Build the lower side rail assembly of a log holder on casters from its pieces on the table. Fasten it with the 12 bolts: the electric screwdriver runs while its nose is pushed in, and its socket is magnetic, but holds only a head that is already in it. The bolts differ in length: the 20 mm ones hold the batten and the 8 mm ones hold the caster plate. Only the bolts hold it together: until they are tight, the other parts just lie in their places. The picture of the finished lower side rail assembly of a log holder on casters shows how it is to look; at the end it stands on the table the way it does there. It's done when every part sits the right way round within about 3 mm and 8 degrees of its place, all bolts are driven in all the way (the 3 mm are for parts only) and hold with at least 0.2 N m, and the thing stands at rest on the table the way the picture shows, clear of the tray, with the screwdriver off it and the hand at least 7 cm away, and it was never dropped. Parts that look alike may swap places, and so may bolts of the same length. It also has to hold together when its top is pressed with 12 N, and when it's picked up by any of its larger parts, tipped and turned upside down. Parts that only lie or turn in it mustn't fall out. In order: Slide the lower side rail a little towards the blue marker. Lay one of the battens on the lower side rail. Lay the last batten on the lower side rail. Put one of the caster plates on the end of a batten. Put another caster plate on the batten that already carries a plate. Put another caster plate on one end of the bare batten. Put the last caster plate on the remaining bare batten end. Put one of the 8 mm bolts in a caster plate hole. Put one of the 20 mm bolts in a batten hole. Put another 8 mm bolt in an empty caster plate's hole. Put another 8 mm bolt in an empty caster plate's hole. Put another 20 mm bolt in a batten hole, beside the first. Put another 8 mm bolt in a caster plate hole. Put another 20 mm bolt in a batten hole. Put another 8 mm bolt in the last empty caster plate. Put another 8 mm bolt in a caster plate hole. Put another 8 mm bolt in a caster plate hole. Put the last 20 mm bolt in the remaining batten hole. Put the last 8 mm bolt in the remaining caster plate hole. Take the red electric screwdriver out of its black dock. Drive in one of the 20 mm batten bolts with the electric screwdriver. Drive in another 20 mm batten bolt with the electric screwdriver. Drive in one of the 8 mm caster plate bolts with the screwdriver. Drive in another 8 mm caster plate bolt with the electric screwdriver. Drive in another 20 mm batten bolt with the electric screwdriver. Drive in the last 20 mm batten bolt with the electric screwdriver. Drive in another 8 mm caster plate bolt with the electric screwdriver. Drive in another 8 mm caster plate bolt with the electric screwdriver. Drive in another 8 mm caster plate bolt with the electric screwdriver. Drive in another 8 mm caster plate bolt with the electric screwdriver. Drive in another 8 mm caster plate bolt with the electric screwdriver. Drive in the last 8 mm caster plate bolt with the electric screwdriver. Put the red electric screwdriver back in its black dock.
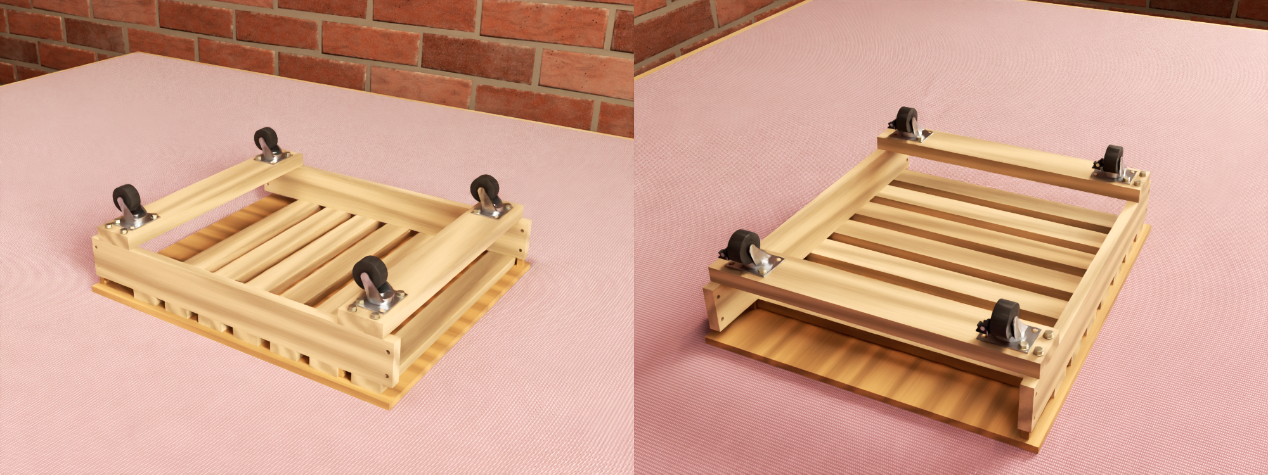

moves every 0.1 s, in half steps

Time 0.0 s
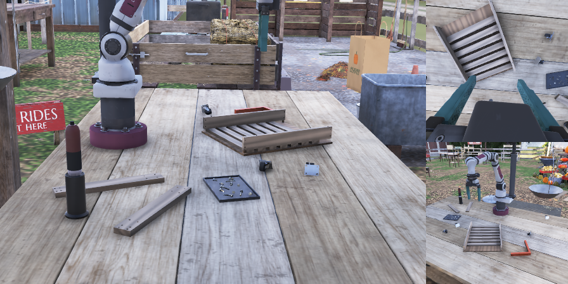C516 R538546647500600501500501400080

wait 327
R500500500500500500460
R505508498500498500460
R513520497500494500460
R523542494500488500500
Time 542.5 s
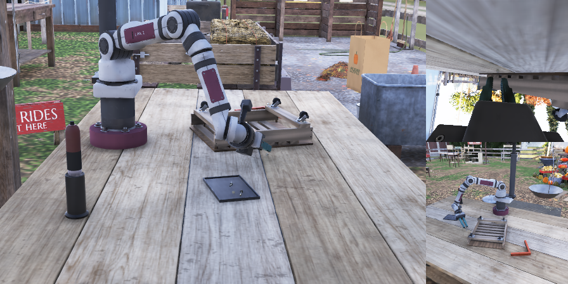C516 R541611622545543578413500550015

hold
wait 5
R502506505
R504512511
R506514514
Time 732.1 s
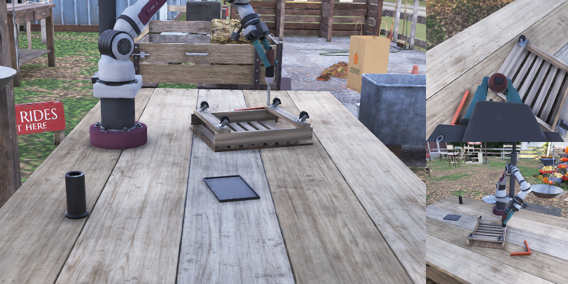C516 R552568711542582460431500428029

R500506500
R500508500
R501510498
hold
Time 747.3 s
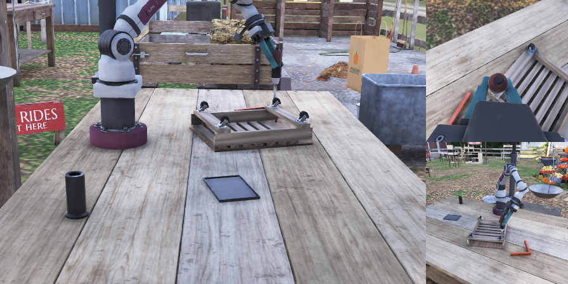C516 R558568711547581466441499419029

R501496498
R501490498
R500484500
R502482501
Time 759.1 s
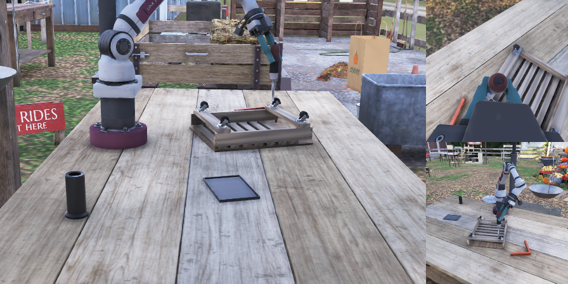C516 R555563703541582460431500428029

hold
hold
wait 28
R498506499
R495518496
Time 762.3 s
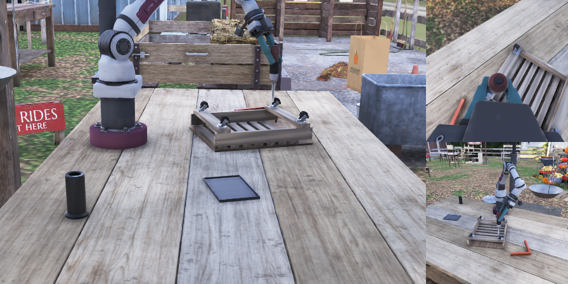C516 R555564703541582460430500428029

R495518496
hold
hold
hold
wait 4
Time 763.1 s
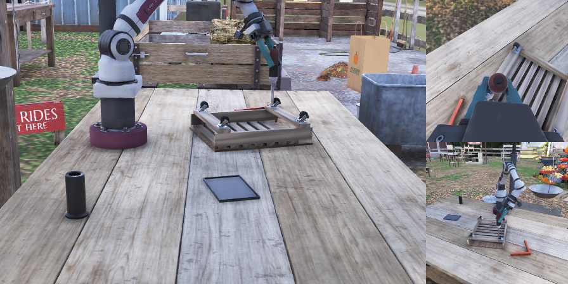C516 R555566703541582460430500428029

R503500499
hold
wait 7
R498500499
R498502499
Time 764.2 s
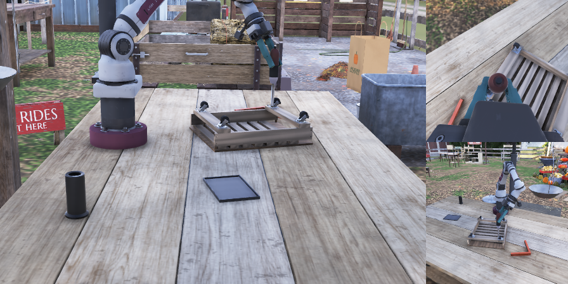C516 R555566702541582460430500428029

R498504499
R498504499
hold
hold
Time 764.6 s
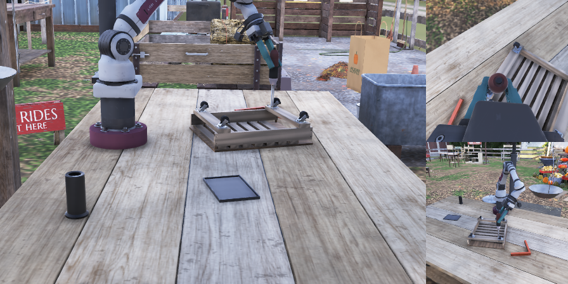C516 R555567702542582460431500428029

R500500500
hold
R501500503
R503500504
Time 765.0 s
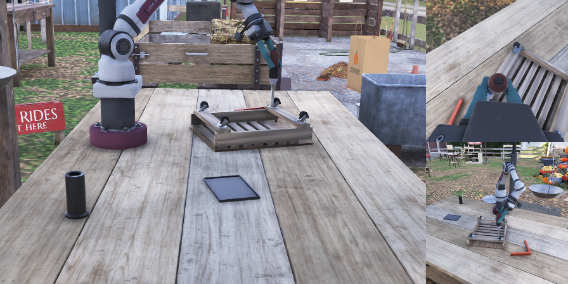C516 R555567703541582460430500428029

R505500504
R505500503
R502498501
hold
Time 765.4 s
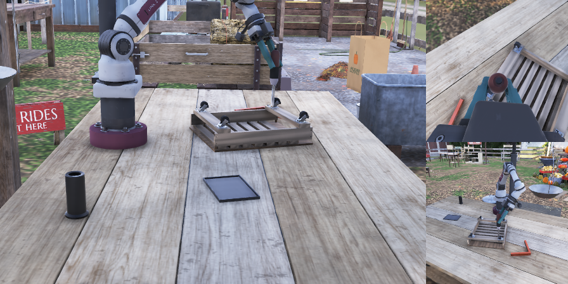C516 R555567703541582460430499428029

hold
R498498499
hold
hold
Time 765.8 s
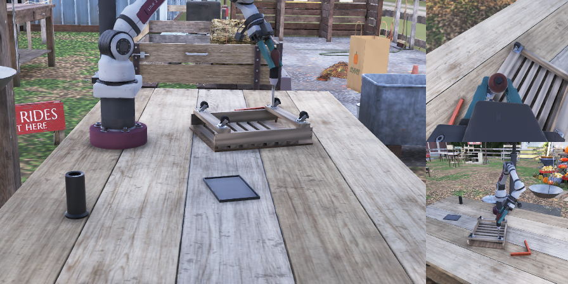C516 R555567703541582460431500428029

hold
hold
hold
R500500500
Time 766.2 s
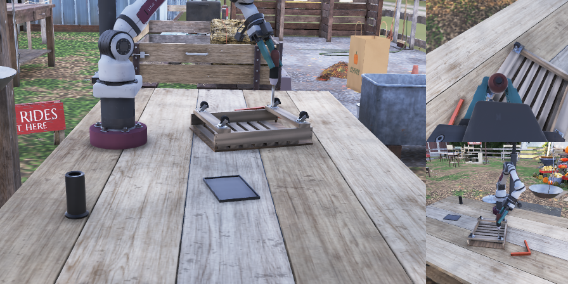C516 R555567703541582460430500428029

R500504500
R500508500
R500510500
R500510500
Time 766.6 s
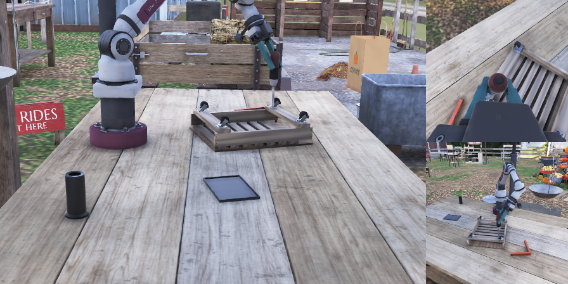C516 R555568703541582460431500428029

R498508499
hold
hold
hold
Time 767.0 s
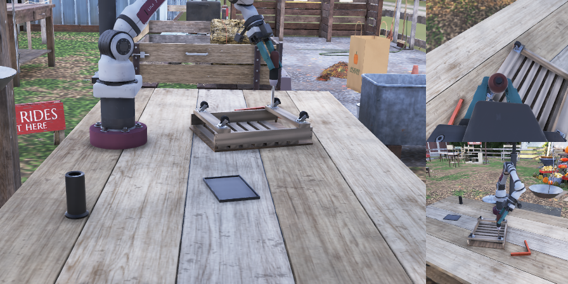C516 R555568703542581460431500428029

hold
R500508500
R500510500
R500512500
